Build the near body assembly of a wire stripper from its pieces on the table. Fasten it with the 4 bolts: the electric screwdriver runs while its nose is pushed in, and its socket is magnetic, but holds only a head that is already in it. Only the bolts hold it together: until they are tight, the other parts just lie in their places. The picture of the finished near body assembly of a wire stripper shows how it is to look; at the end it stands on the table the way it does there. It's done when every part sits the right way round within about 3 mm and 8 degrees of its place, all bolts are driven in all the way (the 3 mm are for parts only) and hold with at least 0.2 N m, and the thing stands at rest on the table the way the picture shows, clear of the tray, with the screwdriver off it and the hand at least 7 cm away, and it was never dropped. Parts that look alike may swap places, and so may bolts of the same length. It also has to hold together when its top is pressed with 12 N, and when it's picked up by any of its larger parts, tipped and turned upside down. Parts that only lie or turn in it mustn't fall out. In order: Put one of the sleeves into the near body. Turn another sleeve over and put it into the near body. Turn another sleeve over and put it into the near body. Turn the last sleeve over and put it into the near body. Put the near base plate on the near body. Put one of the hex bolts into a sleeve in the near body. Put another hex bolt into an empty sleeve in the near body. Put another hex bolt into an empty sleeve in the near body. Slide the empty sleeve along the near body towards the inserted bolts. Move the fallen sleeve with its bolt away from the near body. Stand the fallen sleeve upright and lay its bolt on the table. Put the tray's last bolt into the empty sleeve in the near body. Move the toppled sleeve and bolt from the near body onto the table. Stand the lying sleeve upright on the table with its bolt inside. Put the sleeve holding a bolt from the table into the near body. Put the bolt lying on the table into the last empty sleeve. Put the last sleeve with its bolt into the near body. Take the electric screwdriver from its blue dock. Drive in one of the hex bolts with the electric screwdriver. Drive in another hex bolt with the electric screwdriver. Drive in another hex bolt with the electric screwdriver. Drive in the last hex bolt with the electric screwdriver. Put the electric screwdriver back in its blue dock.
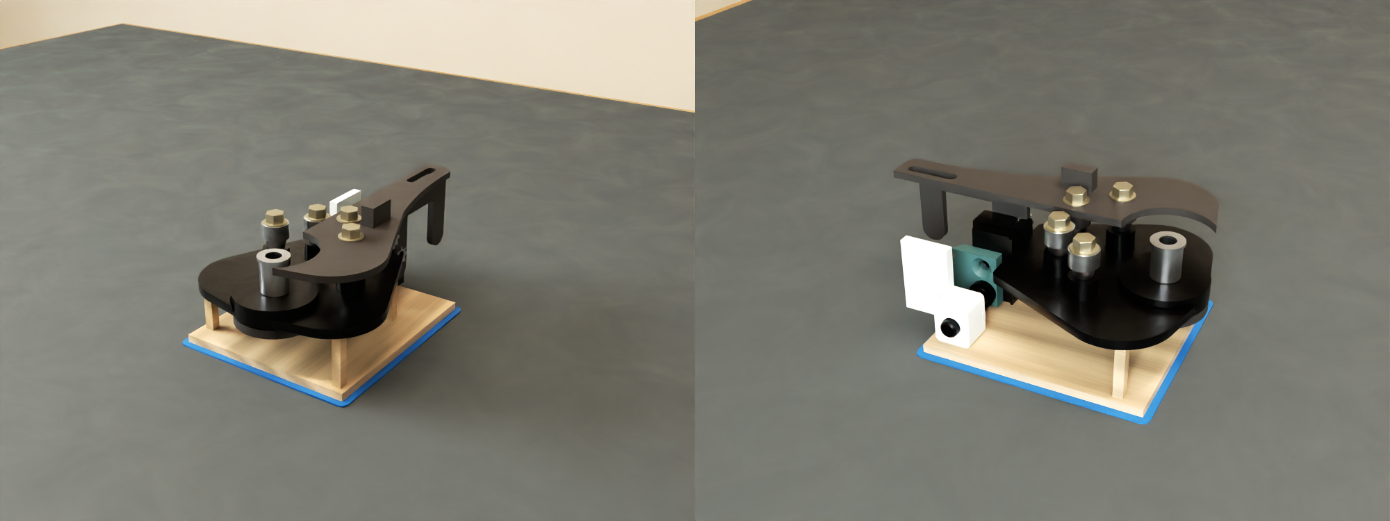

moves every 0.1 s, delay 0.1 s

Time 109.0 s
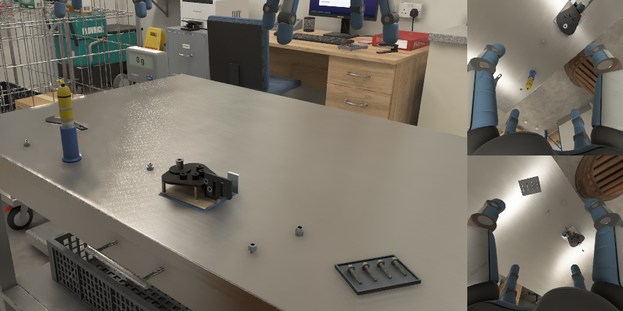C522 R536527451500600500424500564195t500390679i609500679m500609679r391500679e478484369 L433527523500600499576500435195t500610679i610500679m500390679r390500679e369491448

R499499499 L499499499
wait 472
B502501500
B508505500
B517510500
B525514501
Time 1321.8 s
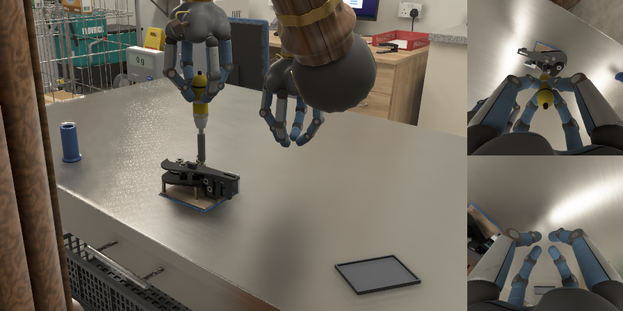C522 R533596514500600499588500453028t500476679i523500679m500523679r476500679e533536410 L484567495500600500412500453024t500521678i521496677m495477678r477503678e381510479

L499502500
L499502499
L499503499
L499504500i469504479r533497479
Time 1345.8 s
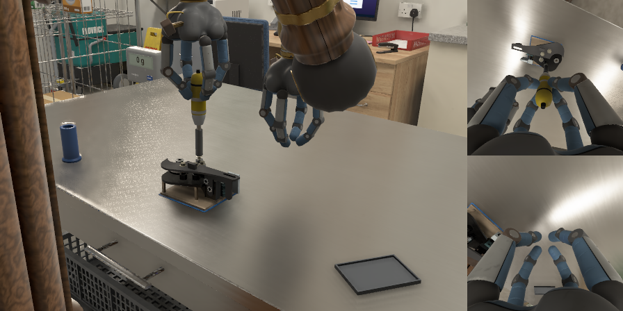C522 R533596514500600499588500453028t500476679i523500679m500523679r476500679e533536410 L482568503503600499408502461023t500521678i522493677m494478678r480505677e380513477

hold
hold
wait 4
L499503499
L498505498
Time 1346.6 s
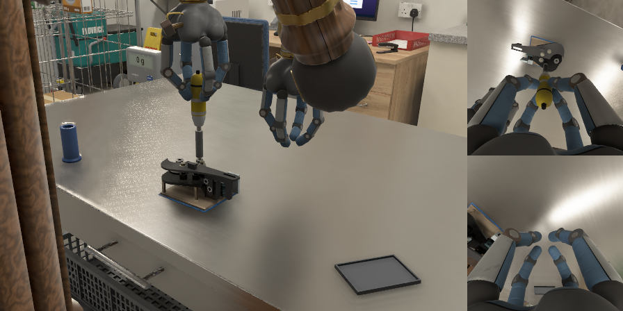C522 R533596514500600499588500453028t500476679i523500679m500523679r476500679e533536410 L482568503503600499408502461023t500521678i522493677m494478678r480505677e380513477

L498506497i467508479r530493481
L499507497
L499507498
hold
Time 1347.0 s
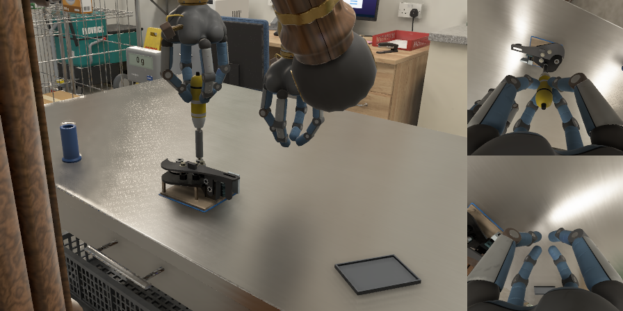C522 R533596514500600499588500453028t500476679i523500679m500523679r476500679e533536410 L482569502503600500408502461023t500521678i522493677m494478677r480505677e380513476

hold
hold
hold
hold
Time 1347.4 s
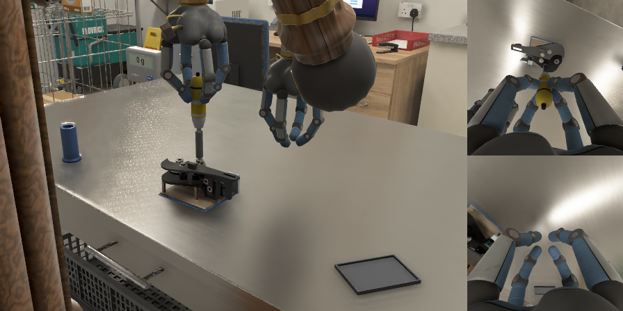C522 R533596514500600499588500453028t500476679i523500679m500523679r476500679e533536410 L482569502503600500408502461023t500521678i522493677m494478677r480505677e380514476

hold
L498506499
L498506499
L499506498
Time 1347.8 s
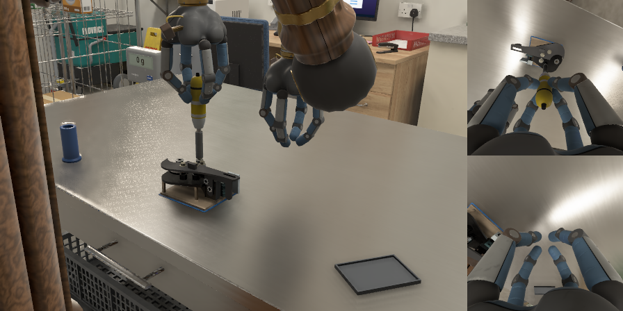C522 R533596514500600499588500453028t500476679i523500679m500523679r476500679e533536410 L482569502503600500408502461023t500521678i522493677m494478677r480505677e380514476

L499506498
hold
L498506499
Lm507531481
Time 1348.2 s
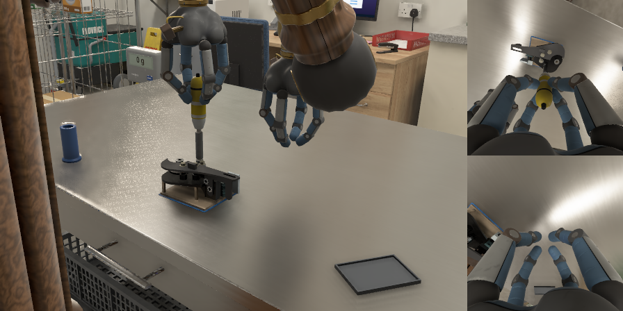C522 R533596514500600499588500453028t500476679i523500679m500523679r476500679e533536410 L482570502503600500408502461023t500521678i522493677m494478677r480505677e380514476

L499506499
L499506498
hold
L498506499
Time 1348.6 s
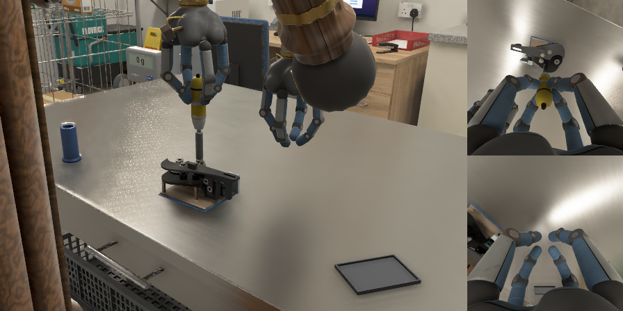C522 R533596514500600499588500453028t500476679i523500679m500523679r476500679e533536410 L482570502503600500408502461023t500521678i522493677m494478677r480505677e380514476

L498506499
hold
L499506499
L499506499
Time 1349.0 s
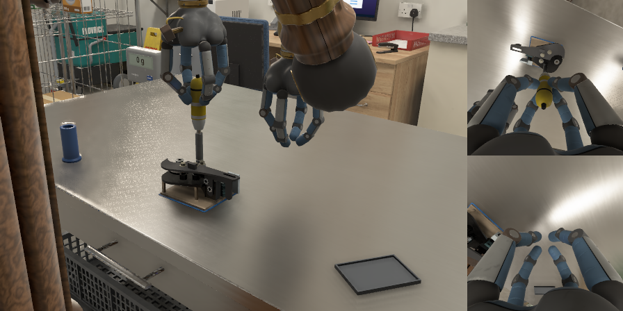C522 R533596514500600499588500453028t500476679i523500679m500523679r476500679e533536410 L482570502503600500408502461023t500521678i522493677m494478677r480505677e380514476

hold
L498506498r530492481
hold
hold
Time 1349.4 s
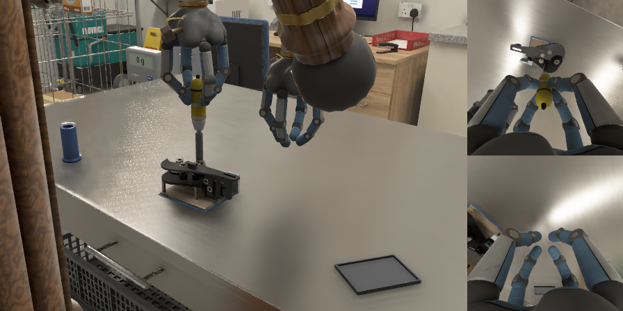C522 R533596514500600499588500453028t500476679i523500679m500523679r476500679e533536410 L482570502503600500408502461023t500521678i522493677m494478677r480505677e380514476

L499506499i467509479
Li470514480m514530481r530488480
Lm514530481
hold
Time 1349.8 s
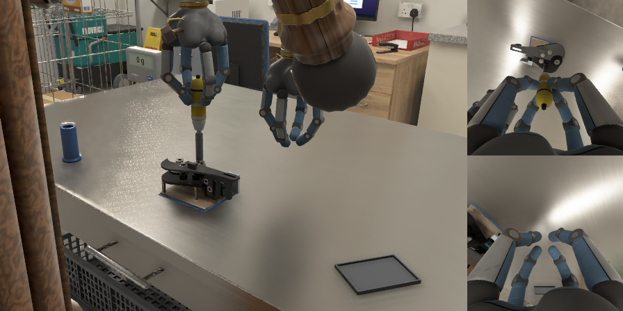C522 R533596514500600499588500453028t500476679i523500679m500523679r476500679e533536410 L482571502503600500408502461023t500521678i522493677m494478677r480506677e380514476

Li467511478m509530481r529490481
Lr529491481
hold
hold
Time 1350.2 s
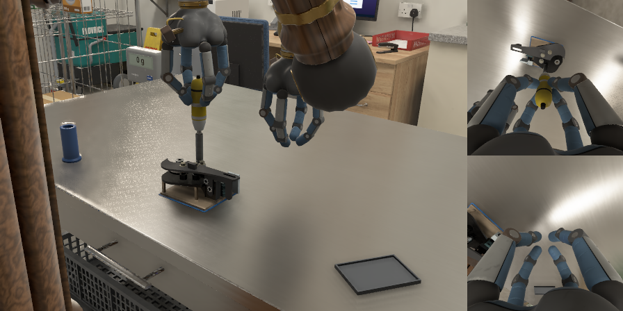C522 R533596514500600499588500453028t500476679i523500679m500523679r476500679e533536410 L482570502503600499408502461023t500521678i523493677m495478677r480505677e380514476

hold
hold
hold
hold
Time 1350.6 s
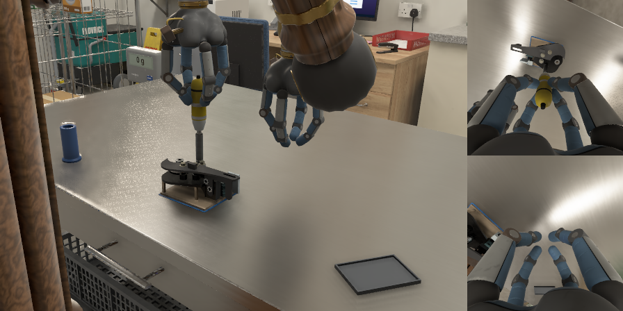C522 R533596514500600499588500453028t500476679i523500679m500523679r476500679e533536410 L482570502503600499408502461023t500521678i523493677m495478677r480505677e380514476

hold
Lm507531481
hold
hold
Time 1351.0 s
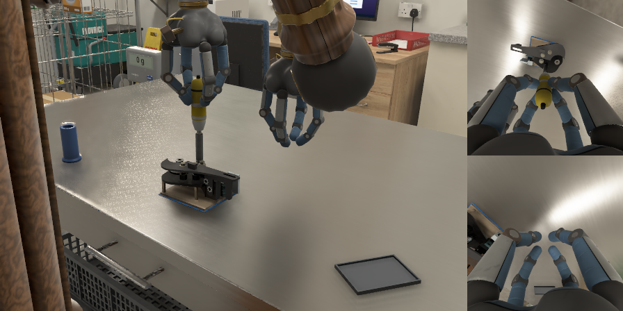C522 R533596514500600499588500453028t500476679i523500679m500523679r476500679e533536410 L482570502503600499408502461023t500521678i523493677m495478677r480505677e380514476

Lr529491482
hold
hold
hold
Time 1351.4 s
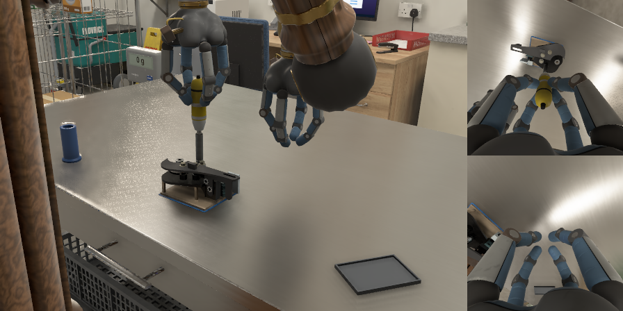C522 R533596514500600499588500453028t500476679i523500679m500523679r476500679e533536410 L482570502503600499408502461023t500521678i523493677m495478678r480505677e380514476

hold
hold
hold
hold
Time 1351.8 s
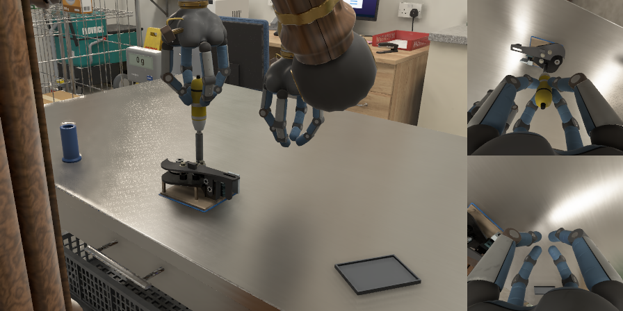C522 R533596514500600499588500453028t500476679i523500679m500523679r476500679e533536410 L482570502503600499408502461023t500521678i523493677m495478678r480505677e380514476

hold
Lr528491482
hold
hold
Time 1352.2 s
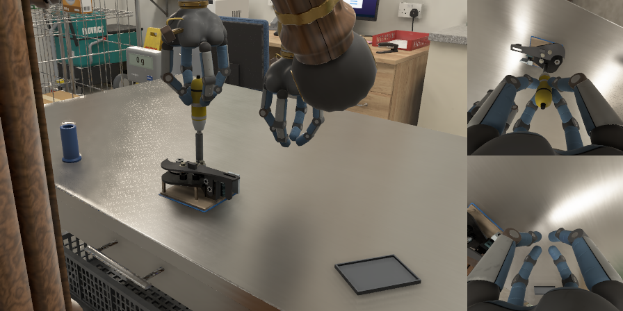C522 R533596514500600499588500453028t500476679i523500679m500523679r476500679e533536410 L482570502503600499408502461023t500521678i523493677m495478678r480505677e380514476

hold
L498505499
L498501499
L499496499
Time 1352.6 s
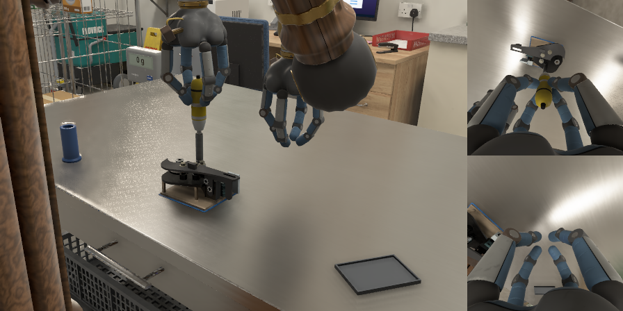C522 R533596514500600499588500453028t500476679i523500679m500523679r476500679e533536410 L482570502503600499408502461023t500521678i523494678m495478678r480505677e380514476

L499489498
L498483498i466510477
L496472500
L492466502m506531480
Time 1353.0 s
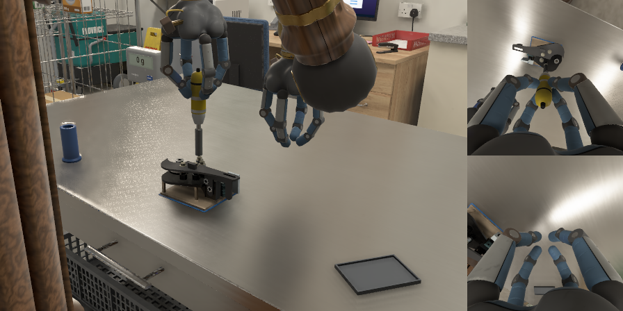C522 R533596514500600499588500453028t500476679i523500679m500523679r476500679e533536410 L481563502503600500408502461023t500521678i523494678m496478678r480505677e380512477

L484473506500494500500i465509477r528492482e488485513
L475485511500486500500e477483516
L468494515500482500500e470486514
L465497516500482500500e468490509
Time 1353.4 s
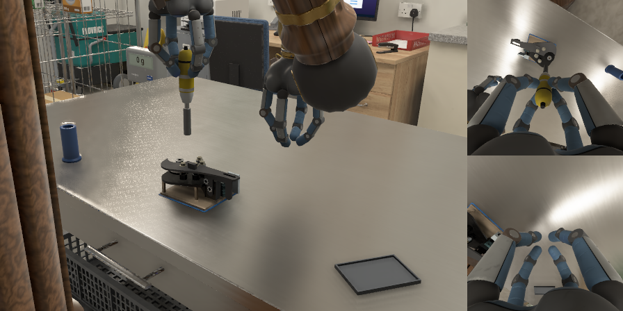C522 R533596514500600499588500453028t500476679i523500679m500523679r476500679e533536410 L472556506503600501416503446023t500521678i523494678m496478678r480505677e370507482

L464498516499483500500m505531480e468491507
L463498517499482500500
L464498517500482500500t501478486e474500499
L466498517500482500500t501478486e473491503
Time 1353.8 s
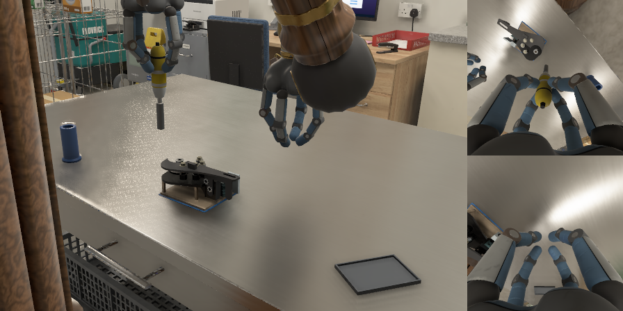C522 R533596514500600499588500453028t500476679i523500679m500523679r476500679e533536410 L456556514503600501434503425023t500521678i523494678m496478678r480505677e356506483

L467497517500482500500t501478486i465508476e474490503
L466497516500482500500r528493482
L465497515500483501500e475495499
L464497515500483500500t501478487e473489502
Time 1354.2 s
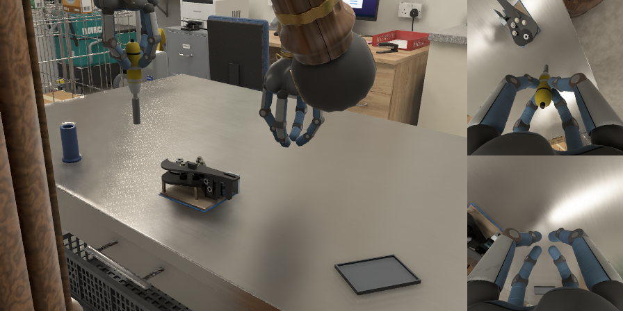C522 R533596514500600499588500453028t500476679i523500679m500523679r476500679e533536410 L442555521502600502456503410023t500521678i523494678m496478678r480505677e344504482

L464497515500482500500
L465498515500482500500t501478486e480501493
L466498515500482500500t501478486
L467498515500483500500t501478486
